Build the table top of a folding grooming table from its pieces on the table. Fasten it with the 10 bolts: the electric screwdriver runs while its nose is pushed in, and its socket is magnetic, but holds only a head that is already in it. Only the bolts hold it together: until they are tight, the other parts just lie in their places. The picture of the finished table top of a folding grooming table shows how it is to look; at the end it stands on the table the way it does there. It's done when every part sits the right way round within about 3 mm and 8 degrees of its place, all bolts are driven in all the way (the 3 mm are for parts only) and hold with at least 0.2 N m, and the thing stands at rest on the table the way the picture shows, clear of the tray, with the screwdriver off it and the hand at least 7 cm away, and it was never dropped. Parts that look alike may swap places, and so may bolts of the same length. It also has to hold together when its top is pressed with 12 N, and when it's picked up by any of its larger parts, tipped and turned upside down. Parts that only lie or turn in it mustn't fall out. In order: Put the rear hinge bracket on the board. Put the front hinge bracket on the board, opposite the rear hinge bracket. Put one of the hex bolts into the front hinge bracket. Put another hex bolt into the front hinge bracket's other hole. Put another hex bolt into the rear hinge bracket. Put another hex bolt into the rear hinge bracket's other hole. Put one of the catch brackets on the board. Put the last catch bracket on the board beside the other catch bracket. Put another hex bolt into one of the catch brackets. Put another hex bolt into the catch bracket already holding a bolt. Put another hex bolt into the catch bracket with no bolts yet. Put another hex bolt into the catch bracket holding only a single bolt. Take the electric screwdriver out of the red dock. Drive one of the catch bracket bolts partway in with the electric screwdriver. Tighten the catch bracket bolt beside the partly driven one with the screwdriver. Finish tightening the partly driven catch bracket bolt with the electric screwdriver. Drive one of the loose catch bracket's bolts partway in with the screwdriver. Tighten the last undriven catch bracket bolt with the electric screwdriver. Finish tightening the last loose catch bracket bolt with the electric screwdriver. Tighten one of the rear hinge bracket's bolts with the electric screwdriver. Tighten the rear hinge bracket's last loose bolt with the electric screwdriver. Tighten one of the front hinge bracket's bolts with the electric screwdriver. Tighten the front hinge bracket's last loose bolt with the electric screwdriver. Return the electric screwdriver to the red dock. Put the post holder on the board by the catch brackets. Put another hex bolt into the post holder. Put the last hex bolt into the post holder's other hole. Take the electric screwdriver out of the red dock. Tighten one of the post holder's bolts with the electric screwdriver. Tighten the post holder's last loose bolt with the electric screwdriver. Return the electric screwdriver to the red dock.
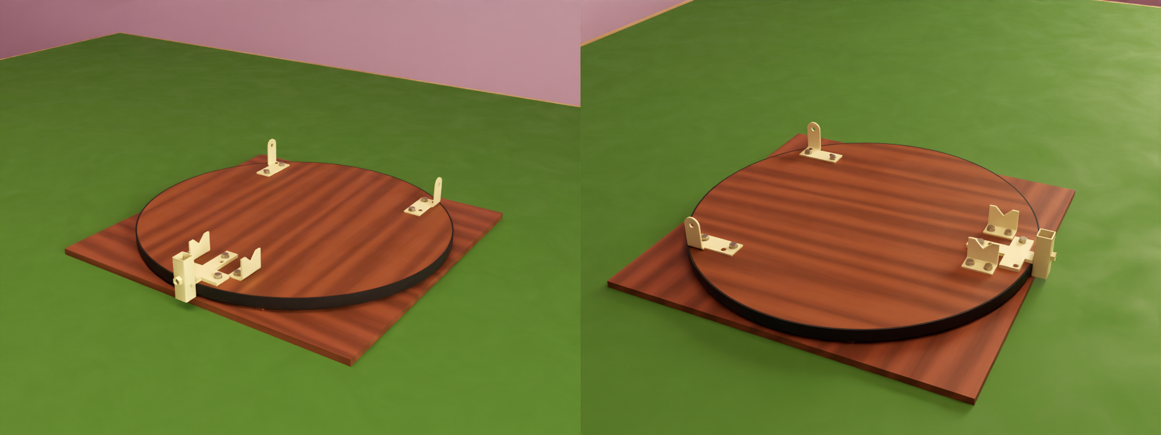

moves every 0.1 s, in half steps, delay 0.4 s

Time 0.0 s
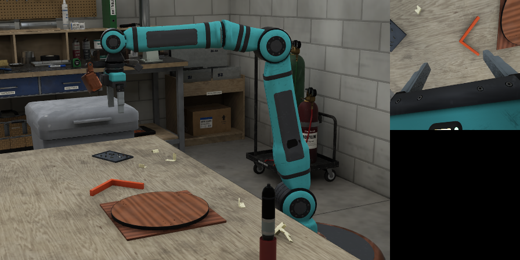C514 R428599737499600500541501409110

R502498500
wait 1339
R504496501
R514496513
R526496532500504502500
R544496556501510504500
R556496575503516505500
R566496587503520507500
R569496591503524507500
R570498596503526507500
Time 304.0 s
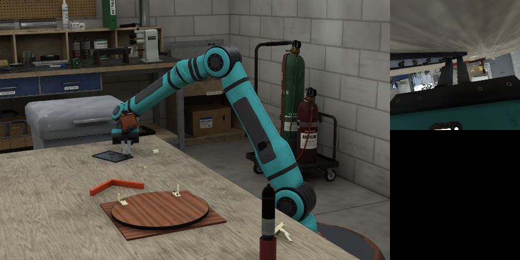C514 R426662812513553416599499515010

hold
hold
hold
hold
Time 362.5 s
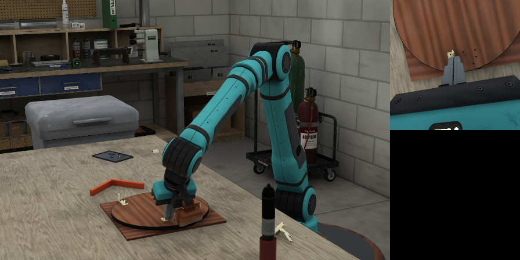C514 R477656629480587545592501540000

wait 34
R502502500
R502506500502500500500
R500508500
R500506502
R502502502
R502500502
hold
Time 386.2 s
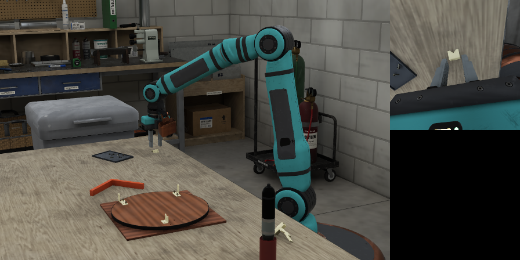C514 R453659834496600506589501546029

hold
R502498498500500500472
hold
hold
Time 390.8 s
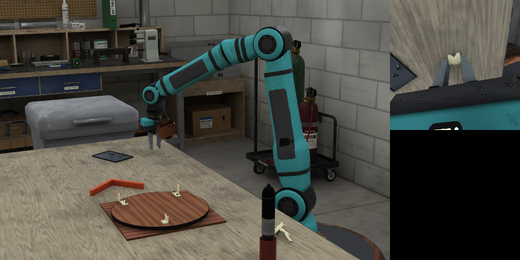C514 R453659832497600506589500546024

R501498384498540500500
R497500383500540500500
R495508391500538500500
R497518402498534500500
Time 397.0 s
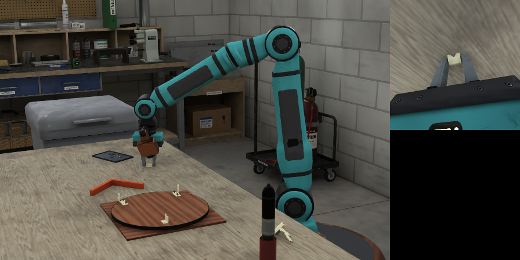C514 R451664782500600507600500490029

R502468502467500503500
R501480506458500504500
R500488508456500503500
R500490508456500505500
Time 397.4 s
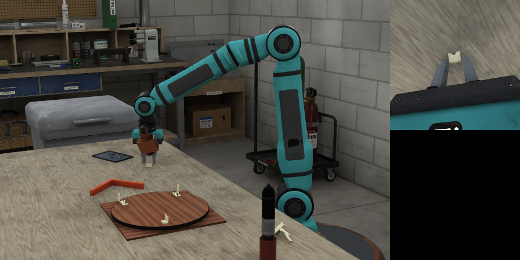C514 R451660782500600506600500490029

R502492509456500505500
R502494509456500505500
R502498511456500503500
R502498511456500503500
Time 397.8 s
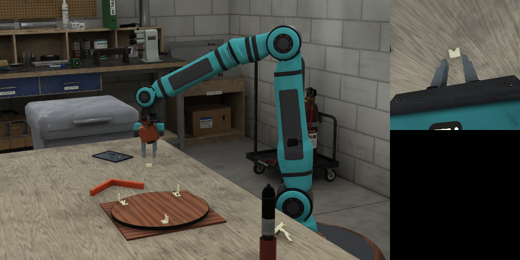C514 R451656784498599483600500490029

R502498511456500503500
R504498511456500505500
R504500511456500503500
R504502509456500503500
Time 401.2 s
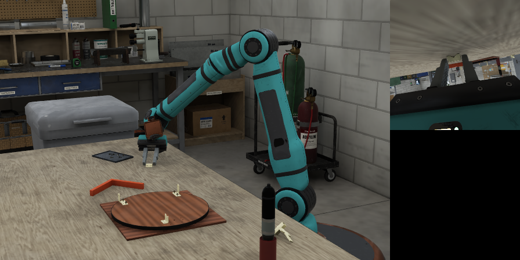C514 R451662782492556418600499490029

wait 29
R500494500502500500500
R500486502507498504500
R499478504515496507500
R499480504524494513500
R502486502533494519500
R502494500537492520500
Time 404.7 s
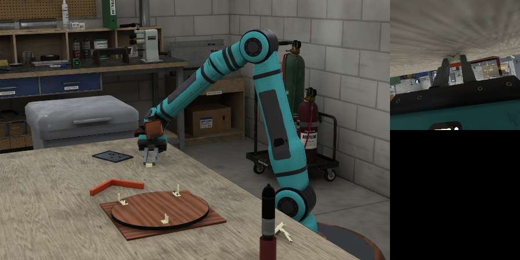C514 R451662782492556418600500490024

R502496500539490520500
R500498500539488518500
R500496500539488518500
R502496500539488518500
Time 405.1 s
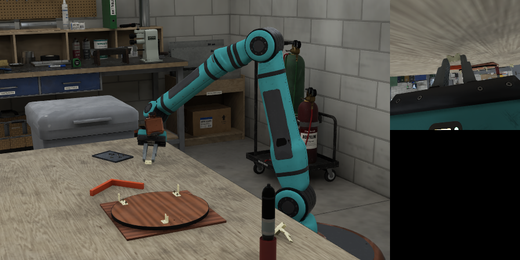C514 R450659783490566426599508494024

R504496503540488516500
R502496502540486516500
R500498502540486514500
R502498500540486512500
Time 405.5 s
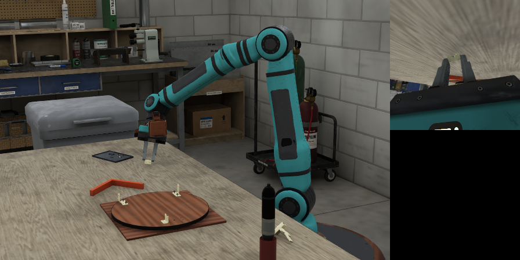C514 R450659783487580441598519504024

R502498500540486512500
R502498500541486510500
R502498502541486510500
R502498502541484508500
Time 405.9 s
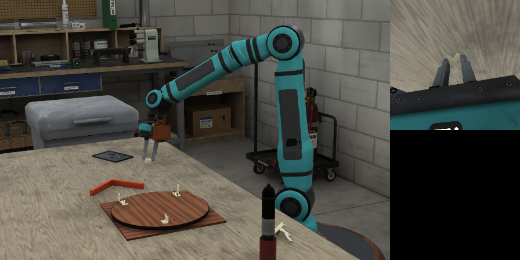C514 R450658784482590461595527518024

R504498503541484508500
R504498503542484506500
R502500502542486506500
R500498502542486504500
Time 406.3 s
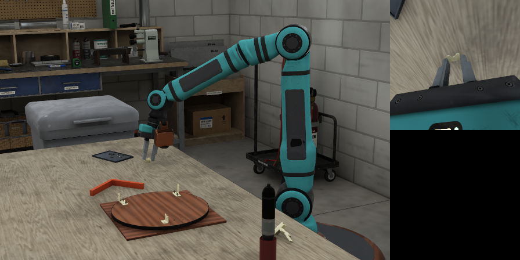C514 R450658784478596484590527534024

R500498500540486502500
R502498500540486502500
R502502502538488502500
R501510504528490502500
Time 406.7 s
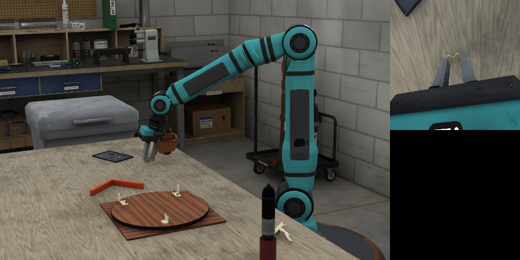C514 R450658784473596510584518551024

R501516504516494501500
R502512502
hold
hold
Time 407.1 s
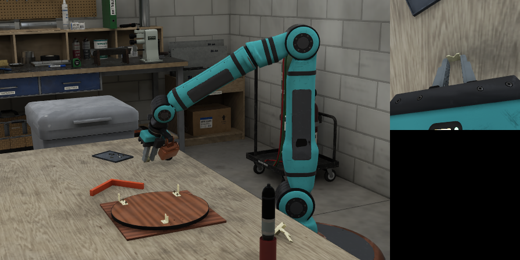C514 R449659784470590532579505561024

hold
hold
hold
R502498498500500500508
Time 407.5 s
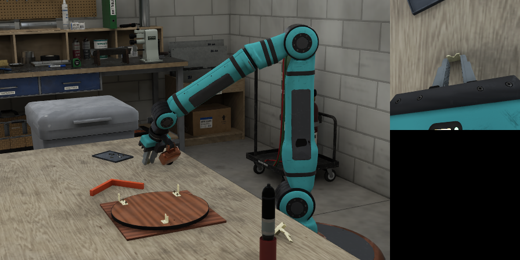C514 R449661785468587537577501564024

R502502498
R505504495495500495500
R508504491484500487500
R511504488474500478500
R511504488469500473508
R511506488465500471500
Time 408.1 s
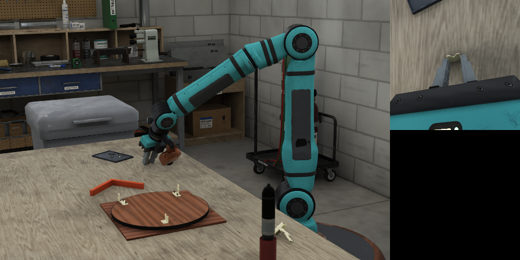C514 R449662784469587537577501564024

R510508490465500471500
R508508489470500476500
R505506495482500486500
R502502498493500495500
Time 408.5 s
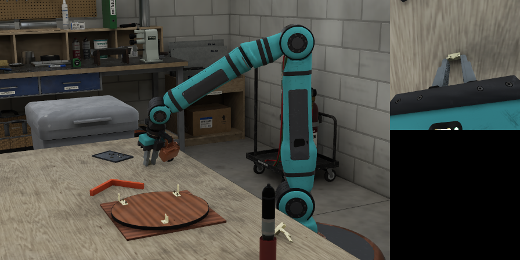C514 R451663783481596523577500564024

hold
hold
hold
hold
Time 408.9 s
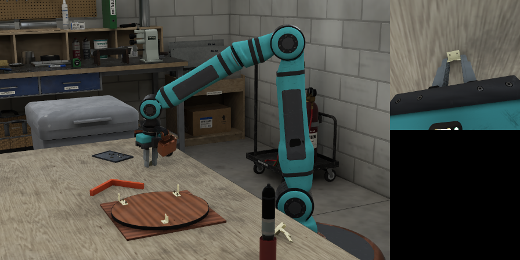C514 R452664781494600507577500563024

hold
hold
hold
hold
R502500500
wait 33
R502500500505500505500
R502498500518500514500
R502496500521500516500
R500494498516500513500
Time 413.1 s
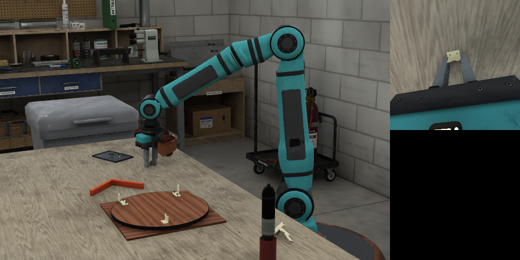C514 R452664781495600506577500563024

hold
hold
hold
hold
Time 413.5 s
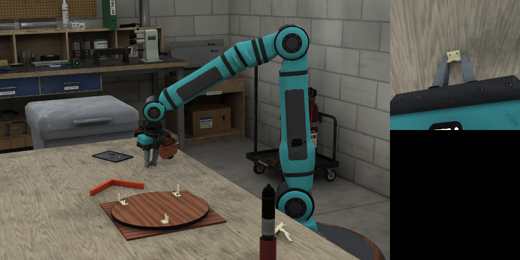C514 R452664781487598516577500563024

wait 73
R502496498500500500515
R502496498500500500505
hold
R504480499500500500497
R507454497
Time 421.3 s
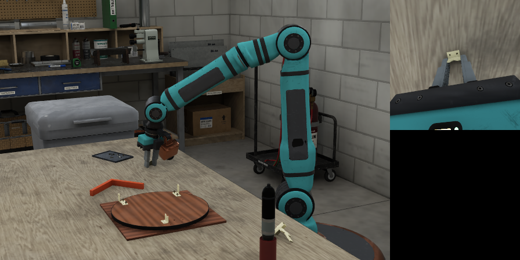C514 R452664781486598517577500563024

R509422498500502500500
R507398497498506502497
R505386497493516505500
R505382495488528508500
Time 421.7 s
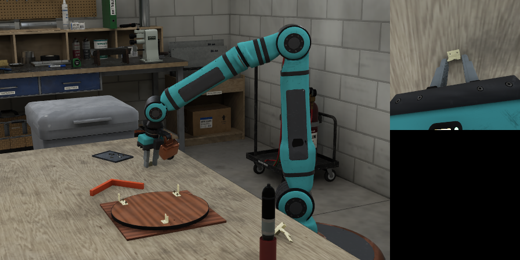C514 R452663781486598517577500563029

R503386496486536509500
R500392498484540509500
R502396502482540507500
R503400505482540507503
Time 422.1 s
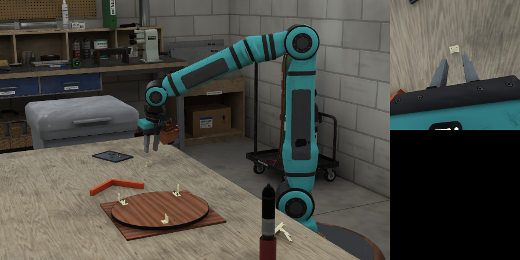C514 R453646781486598516580502560030

R503400505482540507500
R504402503482540507497
R503402505483540505500
R503406505483540505500
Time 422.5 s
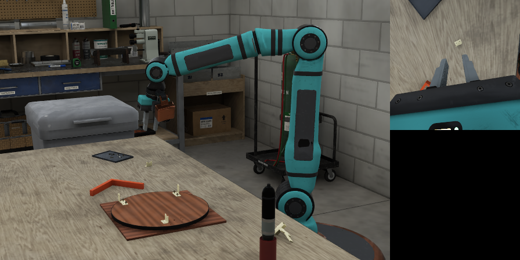C514 R453628780483598511590511541030

R503430507483540503500
R502464511483540503497
R502516513481540502496
R502558509481540502497
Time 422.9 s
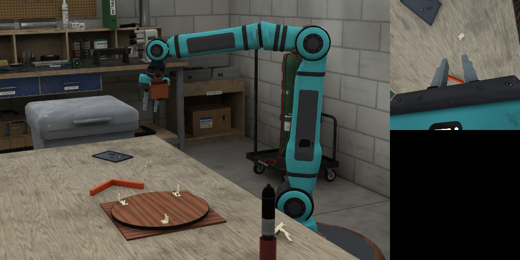C514 R453607781481598503598519511028

R503584505481540502500
R502590500482538500497
R500592500482538500500
R502594502482538500497
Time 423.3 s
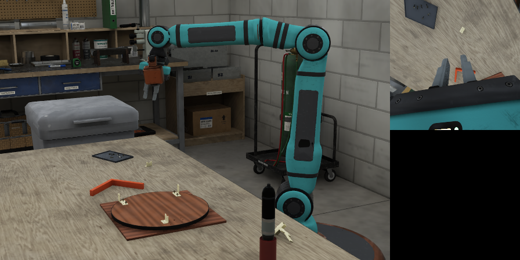C514 R453600783479598496597520483024

R502596502480540500500
R500598500480540498497
R498602500480538496500
R496604499480536496497
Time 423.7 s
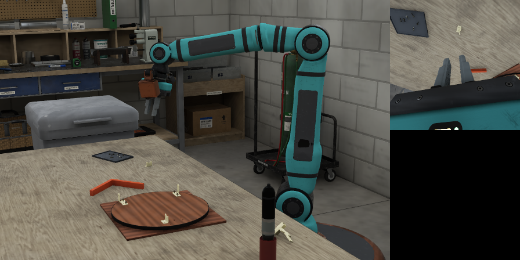C514 R453616784477597490589517457019

R498598498482532496500
R501586496486524499497
R499568496492514500500
R497552495498506500504
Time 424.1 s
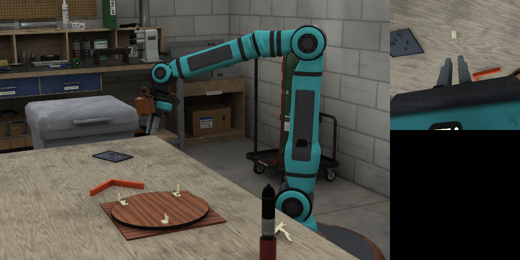C514 R453633784475595484577510437013

R497528495
R498510498
hold
R502498500
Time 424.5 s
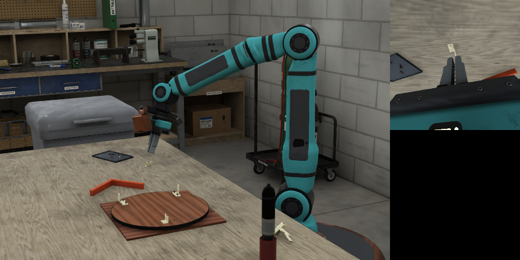C514 R452653784473594478563500422004

R502498498
hold
hold
hold
hold
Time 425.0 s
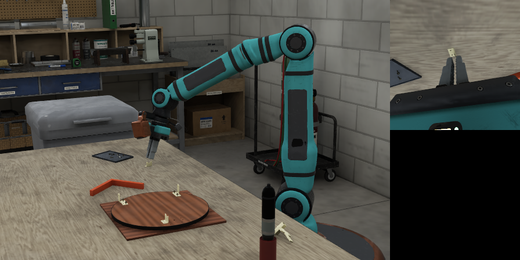C514 R452657783473594479562500422006

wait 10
R502502498
R501512496
R497520493
R495522493
R497518495
hold
hold
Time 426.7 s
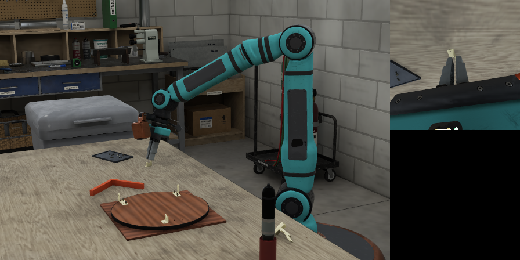C514 R451658783473594479562500422006

hold
R502498498500500502494
hold
hold
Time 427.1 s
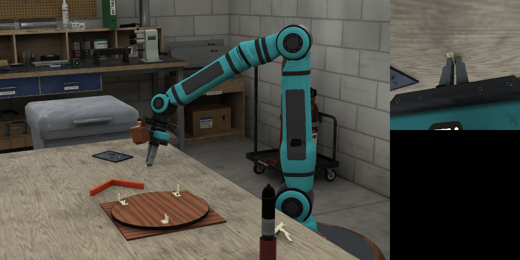C514 R451662782473594479562500422006

hold
hold
hold
hold
hold
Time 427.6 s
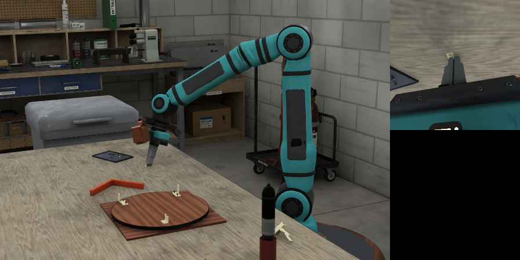C514 R451662782473594479562501422001

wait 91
R502494498
R503478495500498500500
R505456487500496498500
R511436465502490498500
R520428443502484498500
R525438417504478499500
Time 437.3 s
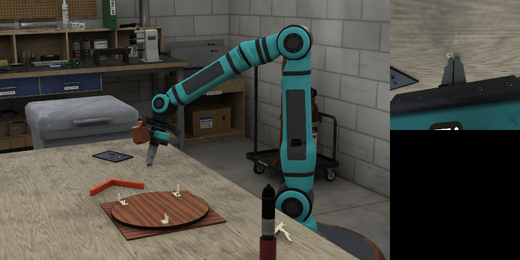C514 R451661782473594479562501422000

R526456399502476498500
R526476389503474496500
R529488386503472496500
R532496384502470498500
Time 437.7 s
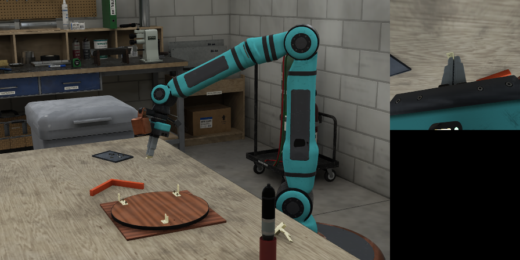C514 R452652777475594478567501426000

R534498382502470498500
R536498381500470498500
R536498381500468498500
R538498383498468498500
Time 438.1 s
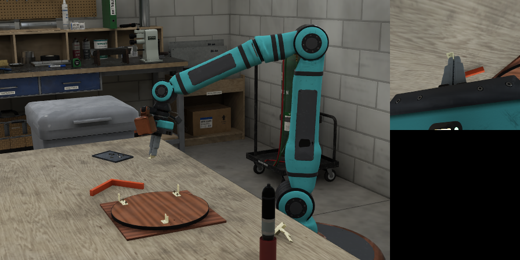C514 R457646754481595477579502439000

R538498383498468498500
R536500381498466498500
R535500378498466498500
R535502378498466498500
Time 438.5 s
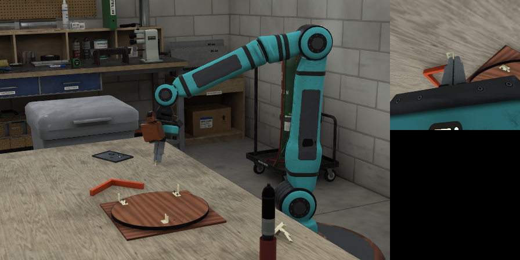C514 R463646732486596476590502456000

R536500381496466497500
R534500382496466497500
R532500382496468497500
R530500382494468499500
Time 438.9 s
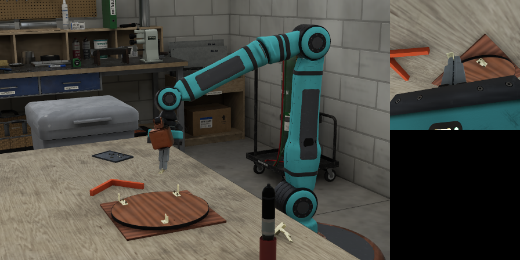C514 R470646710493596474597501476001

R530498382494468499500
R530500382494470499500
R532500380494470499500
R533502378494472499500
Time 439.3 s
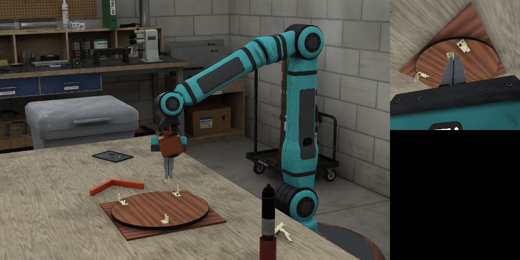C514 R476647688500596473600500497001

R535500378494472499500
R532502384494474499500
R530504392492476498500
R526514409492480498500
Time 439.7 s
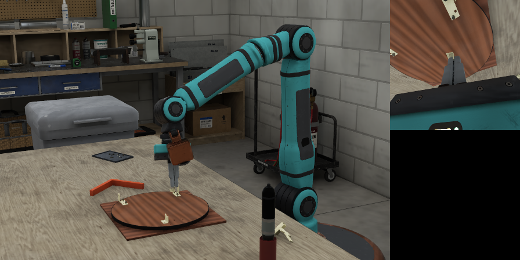C514 R481647665505595471599499517001

R520526431494482499500
R513536458496488499500
R506538479
R501524494498498500500
